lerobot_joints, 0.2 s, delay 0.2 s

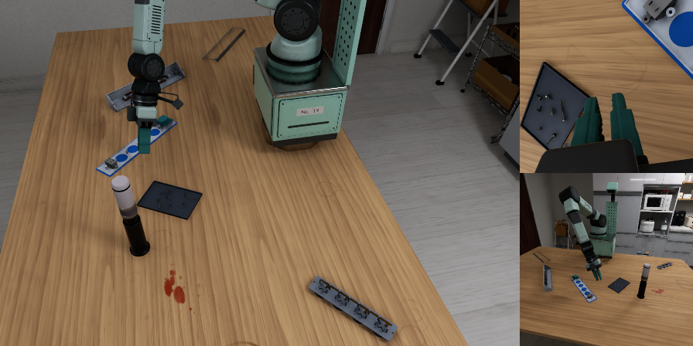R joints 23 56 32 117 -40 2 25, 454 81 78, 19 40 -90, 18 -91 -37, 13. Camera 345 1025 859, -17 -70 -70, -98 22 2
{"j1.pos": 23.1, "j2.pos": 56.3, "j3.pos": 31.9, "j4.pos": 117.2, "j5.pos": -39.7, "j6.pos": 2.0, "j7.pos": 25.4, "grip.pos": 14}

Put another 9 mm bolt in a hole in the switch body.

{"j1.pos": 10.6, "j2.pos": 53.8, "j3.pos": 24.0, "j4.pos": 119.0, "j5.pos": -42.5, "j6.pos": -8.6, "j7.pos": 20.0, "grip.pos": 14}
